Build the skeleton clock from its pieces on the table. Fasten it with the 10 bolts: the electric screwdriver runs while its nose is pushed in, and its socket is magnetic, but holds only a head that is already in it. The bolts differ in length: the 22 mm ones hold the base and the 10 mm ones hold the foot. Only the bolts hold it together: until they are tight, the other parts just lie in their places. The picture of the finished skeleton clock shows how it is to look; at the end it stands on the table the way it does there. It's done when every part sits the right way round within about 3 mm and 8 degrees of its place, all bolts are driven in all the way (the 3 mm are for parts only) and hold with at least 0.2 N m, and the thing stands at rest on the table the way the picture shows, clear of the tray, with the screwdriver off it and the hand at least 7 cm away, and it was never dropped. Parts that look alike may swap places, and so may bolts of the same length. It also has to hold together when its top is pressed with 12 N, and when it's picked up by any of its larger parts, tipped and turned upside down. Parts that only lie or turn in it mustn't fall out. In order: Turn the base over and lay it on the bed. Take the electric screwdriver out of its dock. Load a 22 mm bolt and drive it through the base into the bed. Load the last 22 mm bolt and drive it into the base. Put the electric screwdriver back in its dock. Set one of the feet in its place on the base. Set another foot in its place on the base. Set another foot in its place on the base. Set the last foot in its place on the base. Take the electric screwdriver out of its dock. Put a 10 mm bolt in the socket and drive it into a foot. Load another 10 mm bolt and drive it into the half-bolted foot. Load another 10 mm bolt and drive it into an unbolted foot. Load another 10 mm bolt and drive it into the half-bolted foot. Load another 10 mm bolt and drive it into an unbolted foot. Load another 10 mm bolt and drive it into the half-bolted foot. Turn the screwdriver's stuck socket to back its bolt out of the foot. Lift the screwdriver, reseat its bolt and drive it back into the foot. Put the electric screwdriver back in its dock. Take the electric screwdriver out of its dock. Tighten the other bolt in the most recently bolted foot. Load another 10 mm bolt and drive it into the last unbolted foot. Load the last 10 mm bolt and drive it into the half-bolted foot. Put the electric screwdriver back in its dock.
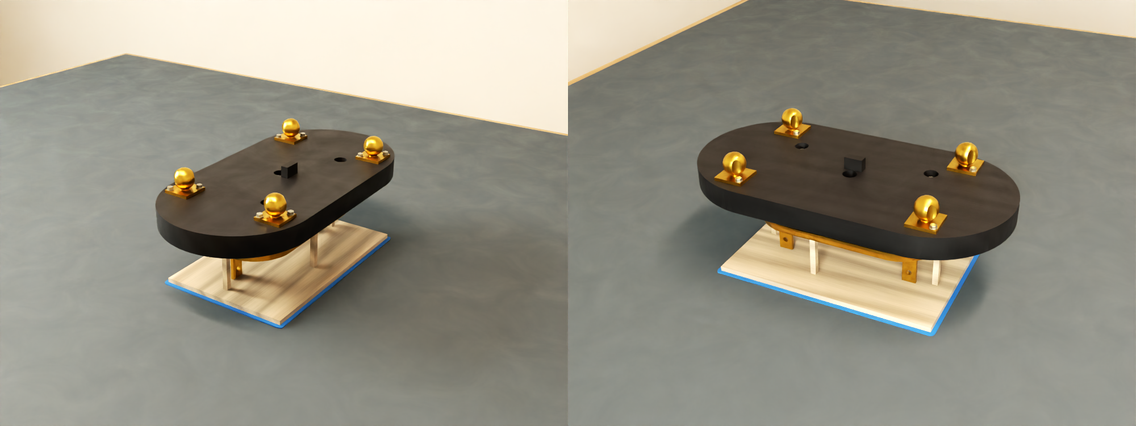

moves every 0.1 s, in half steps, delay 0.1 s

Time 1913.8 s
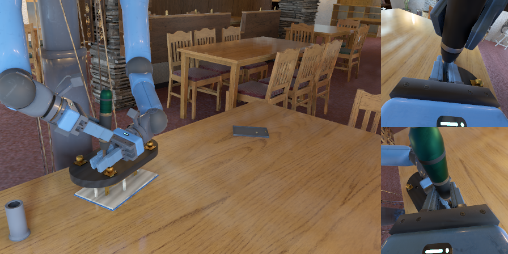C523 R451586454571558539546504411029e376569501 L443606447441524423419492559014e457571566

R503502495503502495500 L508500499504492499500
R505504493505502495500 L508502499508492499500
R505504495505502495500 L510502498508490499500
R504502501499500496500 L508500501502490500500
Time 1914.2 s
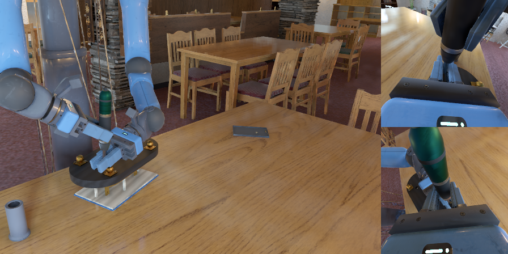C523 R451586453572556541546507411029e376569500 L443606446446527420416491554014e456571568

R505504507493500497500 L509500503496490501500
R505502509491500497500 L509498505494492501500
R505502507 L509500503496492501500
R504502501499502496500 L508500501502492500500
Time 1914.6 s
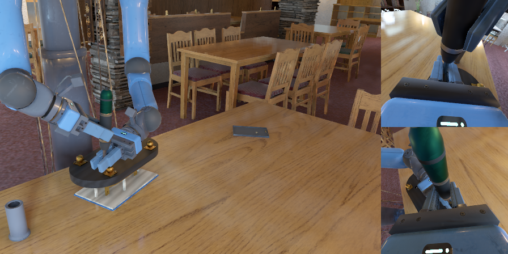C523 R451586454572558539546504411029e376569501 L444606446451524416413492548014e455572570

R504502497503502495500 L508502501506492499500
R503500495505500495500 L508502501506490499500
L508500501504492501500
hold
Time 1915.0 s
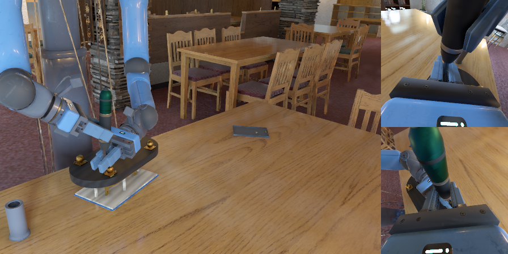C523 R451586453572557540545505411029e376569500 L444606446456527414410491543014e455572572

L507500503498498500500
R504502501498500498500
hold
R504502499
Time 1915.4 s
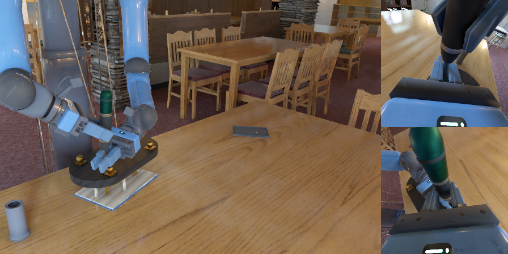C523 R451586453572557540545505411030e376569501 L444606446457526414410491542014e454572572

hold
L507500503
hold
hold
